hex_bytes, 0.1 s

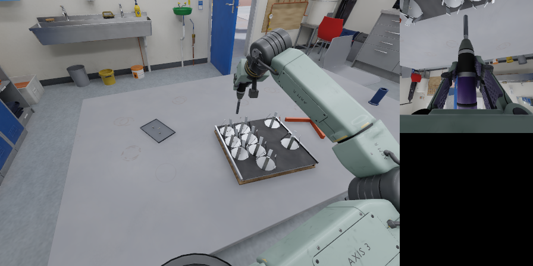R 156 299 607, -3 69 72, -100 -2 -2, 32. Base. Camera 544, 0 67 74, 100 0 0

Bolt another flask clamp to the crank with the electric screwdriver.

7F59188197E57F57E4D50800800800
